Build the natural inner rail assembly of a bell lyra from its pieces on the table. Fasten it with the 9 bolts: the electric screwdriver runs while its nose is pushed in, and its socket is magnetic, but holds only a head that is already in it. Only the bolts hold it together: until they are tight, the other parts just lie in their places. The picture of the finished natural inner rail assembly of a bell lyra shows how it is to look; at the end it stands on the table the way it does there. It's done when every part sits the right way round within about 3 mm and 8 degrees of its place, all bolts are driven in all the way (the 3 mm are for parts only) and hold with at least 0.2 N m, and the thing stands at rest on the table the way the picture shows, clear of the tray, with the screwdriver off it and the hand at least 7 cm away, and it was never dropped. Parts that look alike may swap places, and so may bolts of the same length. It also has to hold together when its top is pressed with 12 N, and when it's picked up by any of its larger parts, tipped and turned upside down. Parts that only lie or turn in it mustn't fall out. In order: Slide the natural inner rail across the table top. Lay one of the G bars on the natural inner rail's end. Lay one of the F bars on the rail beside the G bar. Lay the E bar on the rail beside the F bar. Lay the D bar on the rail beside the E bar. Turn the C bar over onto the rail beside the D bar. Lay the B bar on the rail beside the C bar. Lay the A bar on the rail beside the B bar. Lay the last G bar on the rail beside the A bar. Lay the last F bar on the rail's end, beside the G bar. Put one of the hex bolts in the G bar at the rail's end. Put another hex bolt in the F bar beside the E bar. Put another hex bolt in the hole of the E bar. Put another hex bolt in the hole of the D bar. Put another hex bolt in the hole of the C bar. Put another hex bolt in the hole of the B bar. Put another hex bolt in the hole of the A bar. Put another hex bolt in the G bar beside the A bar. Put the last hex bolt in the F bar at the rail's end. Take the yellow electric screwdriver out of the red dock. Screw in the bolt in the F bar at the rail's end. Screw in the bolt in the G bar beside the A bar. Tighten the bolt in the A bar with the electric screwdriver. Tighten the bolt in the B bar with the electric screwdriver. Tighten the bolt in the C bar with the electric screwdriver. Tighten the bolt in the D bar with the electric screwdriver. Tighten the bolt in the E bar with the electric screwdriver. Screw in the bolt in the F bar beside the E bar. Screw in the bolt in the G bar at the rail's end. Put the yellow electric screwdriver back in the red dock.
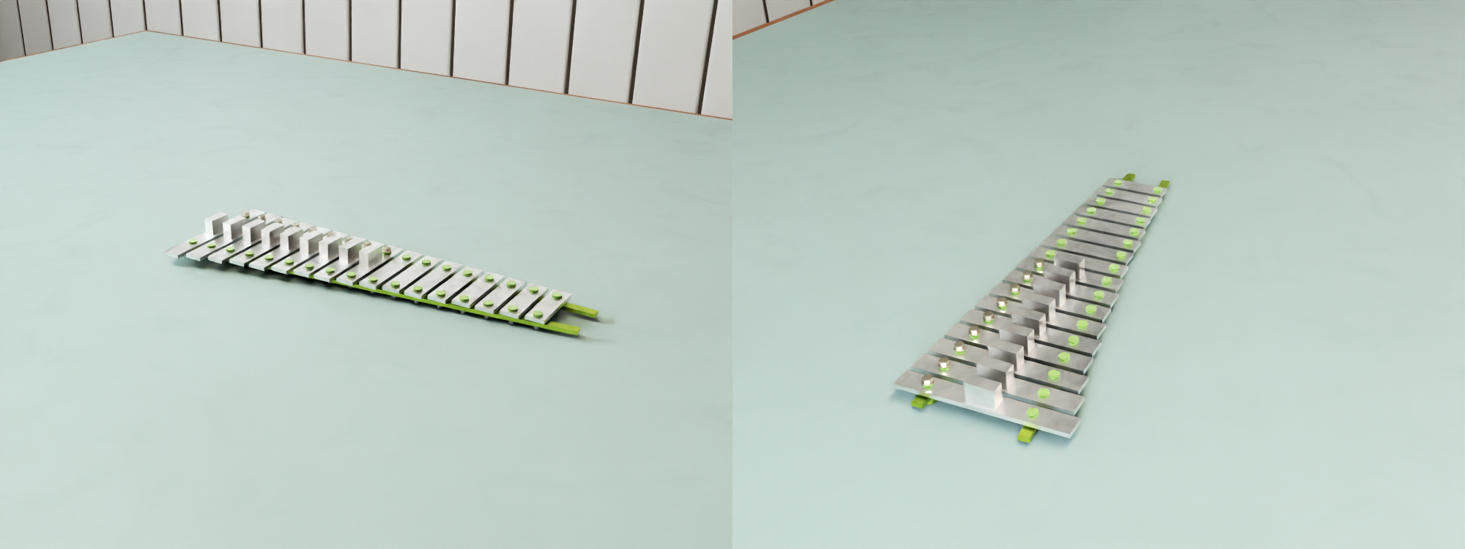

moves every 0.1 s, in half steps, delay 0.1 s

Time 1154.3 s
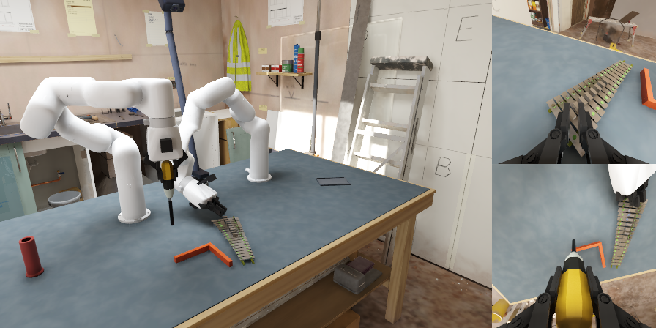C518 R447588497499600500592501540032e345535523 L481639537579543456455491411012e472536628

R574510573500460500500
R572512572501460498500e555482466
R573510575501458498500
R572510572500458500500e566478475
R572508571501458498500
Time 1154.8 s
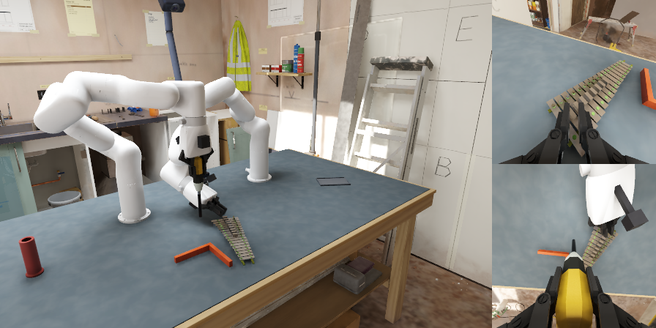C518 R467591518499600499569502573032e362529515 L481639537579543456455491411012e472536628

R572510572501458498500e576476489
R570510572501460498500
R569512567501462498500e578478502
R560512558501466498500
R546514544501474498500
